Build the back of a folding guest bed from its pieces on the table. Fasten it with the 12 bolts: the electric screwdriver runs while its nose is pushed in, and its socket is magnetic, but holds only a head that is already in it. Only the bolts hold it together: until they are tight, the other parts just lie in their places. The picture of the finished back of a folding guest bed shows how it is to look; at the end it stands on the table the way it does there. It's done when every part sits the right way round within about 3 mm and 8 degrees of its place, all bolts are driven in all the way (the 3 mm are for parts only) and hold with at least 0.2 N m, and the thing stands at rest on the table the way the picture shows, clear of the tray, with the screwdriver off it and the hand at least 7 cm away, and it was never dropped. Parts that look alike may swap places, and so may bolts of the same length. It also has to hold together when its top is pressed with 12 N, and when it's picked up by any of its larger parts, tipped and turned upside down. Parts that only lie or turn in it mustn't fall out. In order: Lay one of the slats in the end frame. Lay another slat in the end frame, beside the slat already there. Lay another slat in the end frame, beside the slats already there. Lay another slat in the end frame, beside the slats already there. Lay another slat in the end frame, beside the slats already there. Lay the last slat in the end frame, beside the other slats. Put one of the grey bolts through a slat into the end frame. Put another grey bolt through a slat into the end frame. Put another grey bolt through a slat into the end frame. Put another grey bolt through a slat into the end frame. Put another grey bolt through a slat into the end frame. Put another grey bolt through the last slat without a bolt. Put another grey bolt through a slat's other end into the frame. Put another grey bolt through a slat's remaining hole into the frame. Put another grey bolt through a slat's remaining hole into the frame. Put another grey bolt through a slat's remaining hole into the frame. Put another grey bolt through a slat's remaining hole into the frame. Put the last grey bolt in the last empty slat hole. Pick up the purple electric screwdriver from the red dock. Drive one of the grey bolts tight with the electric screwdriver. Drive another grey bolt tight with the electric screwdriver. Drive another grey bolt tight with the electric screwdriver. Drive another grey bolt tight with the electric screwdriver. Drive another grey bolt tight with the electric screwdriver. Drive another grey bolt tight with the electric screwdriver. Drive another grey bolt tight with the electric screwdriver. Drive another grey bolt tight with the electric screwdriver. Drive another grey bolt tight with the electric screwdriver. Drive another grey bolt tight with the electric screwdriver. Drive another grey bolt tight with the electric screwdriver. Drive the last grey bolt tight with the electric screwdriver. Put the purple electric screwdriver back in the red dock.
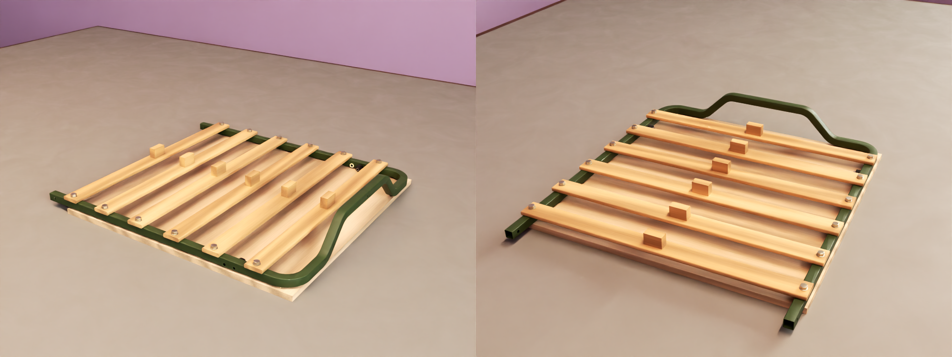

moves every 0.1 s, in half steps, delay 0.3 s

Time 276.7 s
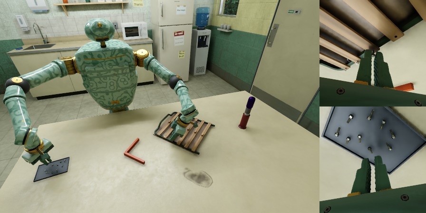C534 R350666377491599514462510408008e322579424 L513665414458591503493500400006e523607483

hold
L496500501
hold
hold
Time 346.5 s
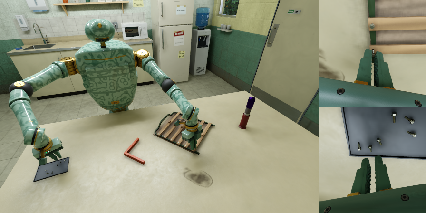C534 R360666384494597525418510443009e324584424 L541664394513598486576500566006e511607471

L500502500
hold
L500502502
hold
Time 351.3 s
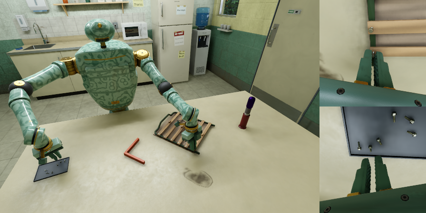C534 R360666384495597525418510443009e324583423 L541666394513598486576500565006e506611469

L498498498
L498500500
hold
L500500500
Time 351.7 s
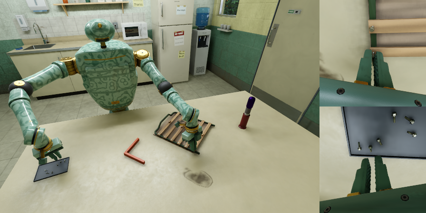C534 R360666384494597525418510443009e324583423 L541666394513598486576499566006e506610468

hold
hold
hold
Le493506497
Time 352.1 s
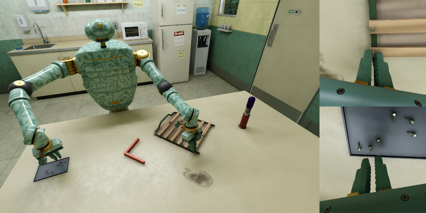C534 R360666384495597525418510443009e324583423 L541666394513598486576499565006e506610468

hold
hold
hold
hold
L500500502
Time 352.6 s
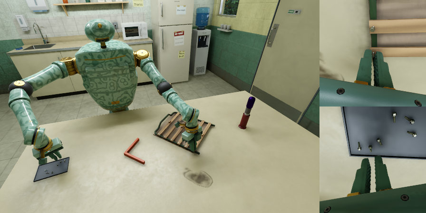C534 R360666384494597525418510443009e324583423 L541666394513598486576500565006e505611468

L499500504
hold
L501500506
hold
hold
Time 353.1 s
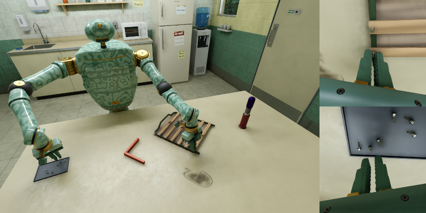C534 R360666384494597525418510443009e324583423 L541666394513598486576500566006e505611468

L500502500
hold
hold
hold
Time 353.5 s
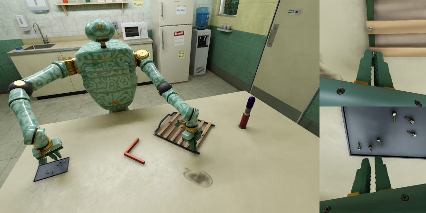C534 R360666384495597525418510443009e324583423 L542666395513598486576500566006e505612469

hold
Le491502498
hold
hold
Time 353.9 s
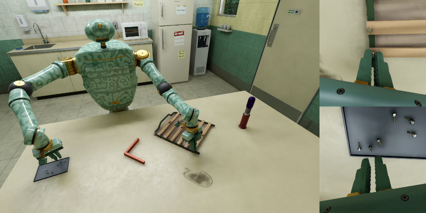C534 R360666384494597525418510443009e324583423 L542667395513598486576500566006e505612468

hold
hold
hold
hold
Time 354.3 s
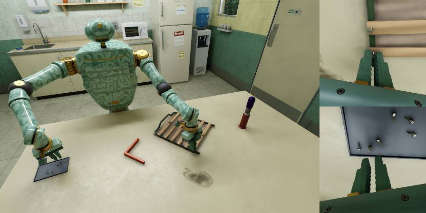C534 R360666384495597525418510443009e324583423 L542667395513598486576500565006e504612468

hold
hold
hold
hold
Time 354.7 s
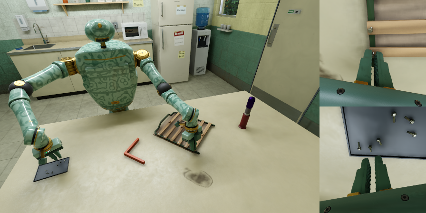C534 R360666384494597525418510443009e324583423 L542667395513598486576500565006e504612468

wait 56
L500500502500500500509
hold
hold
hold
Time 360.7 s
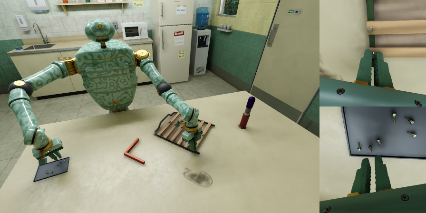C534 R360666384494597525418510443009e324583423 L542667395513598486576500565014e504612468

hold
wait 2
R500492500 L500496500
R500484502 L500492502
R500472502 L498480502
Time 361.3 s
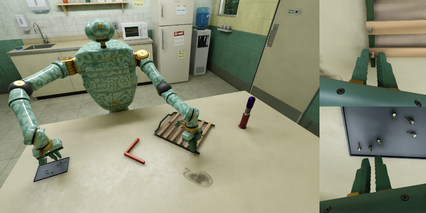C534 R360666384494597525418510443009e324583423 L542667395513598486576500565015e504612468

R498458502 L498466500
R498456502 L498454498
R498464502 L496446501
R500476502 L498454502
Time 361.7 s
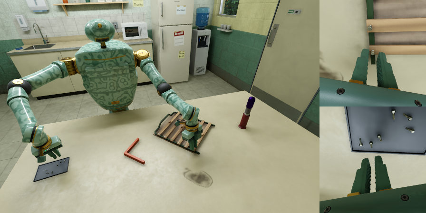C534 R360660384495597525418510443009e323579424 L542663395513598486576500566015e505612468

L500472502
R500498500 L500486500
hold
hold
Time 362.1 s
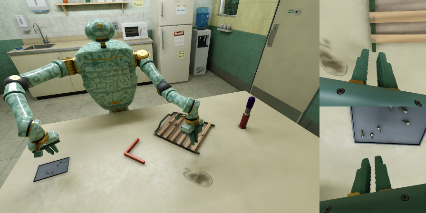C534 R360655384495597525418510443009e322576424 L541654395513598486576500566015e505611467

R500498502
hold
B500504500
B500515500
B500530500
B500541501
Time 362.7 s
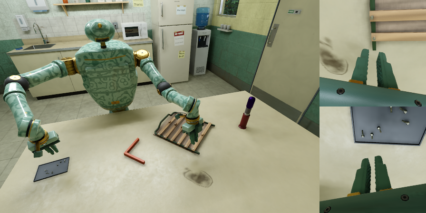C534 R360655384495597525418510443009e322576424 L541653395513598486576499566015e505610467

B500545501
B500543500
B500534500
B500520500
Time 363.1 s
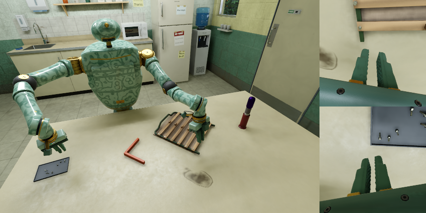C534 R375655388494597525418510443009e338576428 L556653399513598486575500566015e521610472

hold
R494502499500500500500
hold
hold
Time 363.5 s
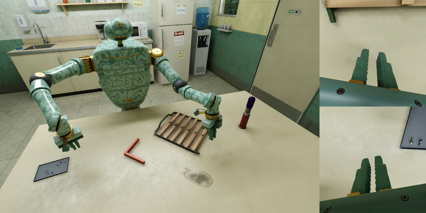C534 R387654391494597525418510443009e348576431 L568653402512598486575500566015e530610474

L502500502
hold
hold
hold
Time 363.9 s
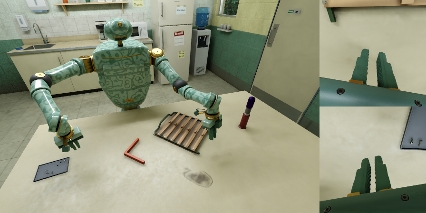C534 R386655391494597525418509443009e348576431 L568653402513598486575500566015e530610474

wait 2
L498498500
L487500499
L474502496
L459502493
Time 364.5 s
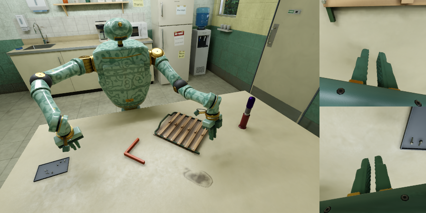C534 R386655391494597525418510443009e348576431 L567653401513598486575500566015e530610474

L446502490
L439502485500498500500
L439504483
L441504483
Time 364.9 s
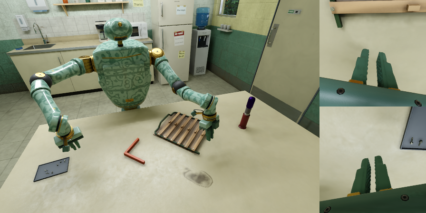C534 R386655391494597525418510443009e348576431 L561654400513598486575500566015e526614473

L444506486
L459512489
L475518491
L489516496
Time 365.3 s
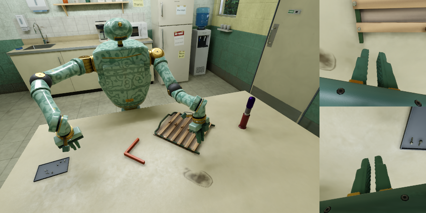C534 R386655391494597525418510443009e348576431 L547655396513598486575500566015e519617471

L497512503
hold
hold
L500498500
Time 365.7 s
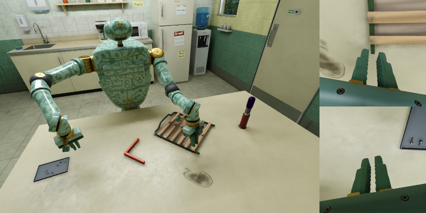C534 R386655391494597525418510443009e348576431 L542658395513598486575499566015e517618471

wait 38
L500500502
L500508500
L498516500
L498522500
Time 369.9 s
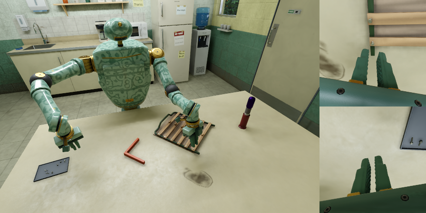C534 R386655391494597525418510443009e348576431 L542659395513598486575500566015e517618471

L496526499
L498522498
L498514498
hold
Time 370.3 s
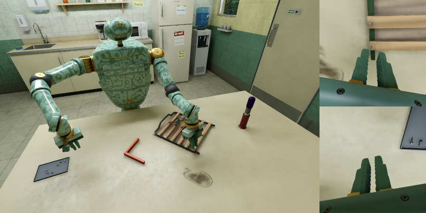C534 R386655391494597525418510443009e348576431 L542664395513598486575500566015e517618472

hold
hold
L500500500500498500496
hold
L498498500500500500497
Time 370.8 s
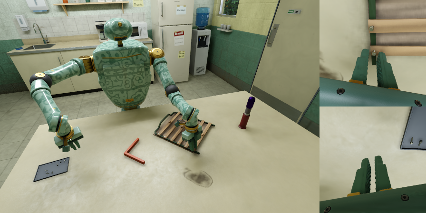C534 R386655391494597525418510443009e348576431 L542666394513598486575500566015e517618472

hold
L500500502500500500497
hold
hold
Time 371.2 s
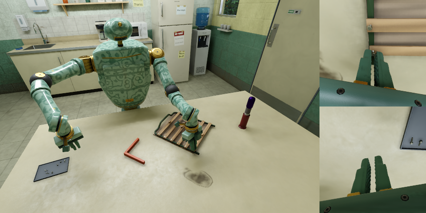C534 R386655391494597525418510443009e348576431 L541666394513598486574499567007e517618472

hold
hold
L500500500500500500505
hold
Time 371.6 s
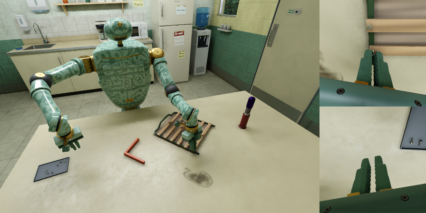C534 R386655391494597525418510443009e348576431 L541666394513598486574499567006e517618472

hold
hold
hold
hold
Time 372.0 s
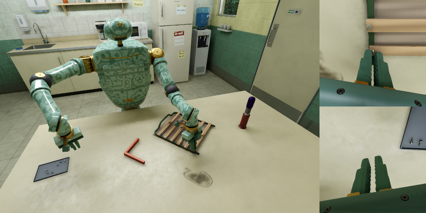C534 R386655391494597525418510443009e348576431 L541666394513598486574499567006e517618471

hold
hold
hold
hold
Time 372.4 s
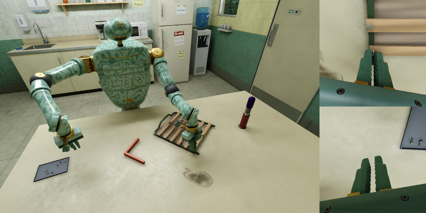C534 R386655391494597525418510443009e348576431 L541666394513598486574499567006e517618471

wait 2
L502500502
hold
L504500501
hold
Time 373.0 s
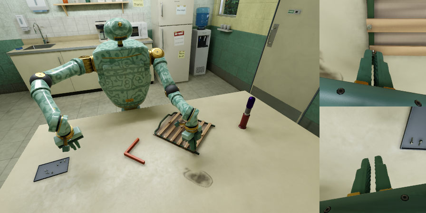C534 R386655391494597525418510443009e348576431 L541666394513598486574499567006e517618471

L504500501
hold
hold
L500502500
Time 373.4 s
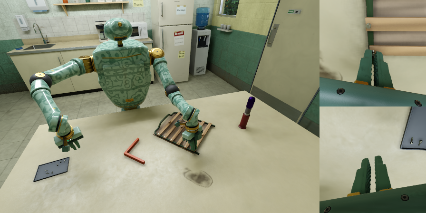C534 R386655391494597525418510443009e348576431 L542666394513598486574499567006e517618471

hold
L500500502
hold
L498500502
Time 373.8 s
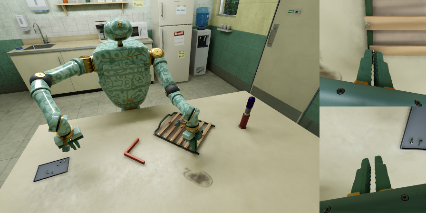C534 R386655391494597525418510443009e348576431 L542666394513598486574499567006e517617471

L498500500
hold
L498502498
L500500498
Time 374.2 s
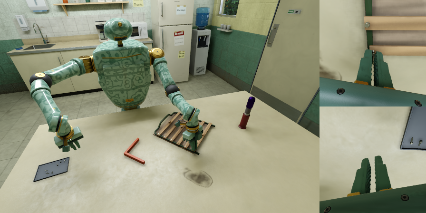C534 R386655391494597525418510443009e348576431 L542666394513598486574499567006e517618472

hold
L502500500
hold
hold
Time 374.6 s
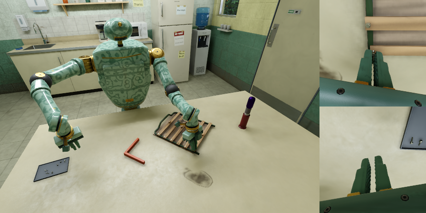C534 R386655391494597525418510443009e348576431 L542666394513598486574499567006e517617471

hold
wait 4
Le469504491
hold
hold
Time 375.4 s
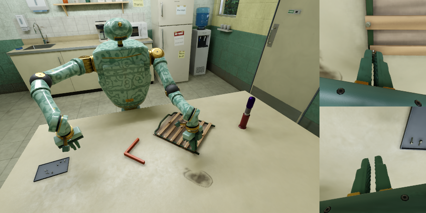C534 R386655391494597525418510443009e348576431 L542666394513598486574499567006e517617471

hold
hold
hold
hold
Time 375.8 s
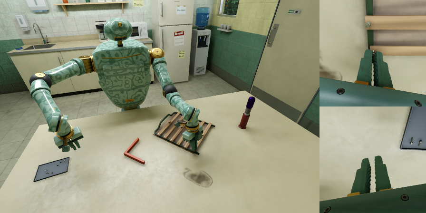C534 R386655391494597525418510443009e348576431 L542666394513598486574499567006e513618470

hold
hold
hold
L498502502
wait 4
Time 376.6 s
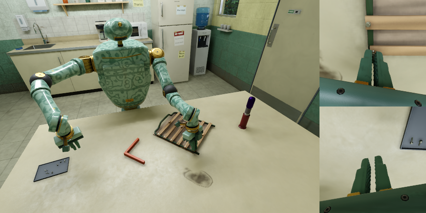C534 R386655391494597525418510443009e348576431 L542666394513598486574499567006e513618470

hold
Le489500496
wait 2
L500500500
hold
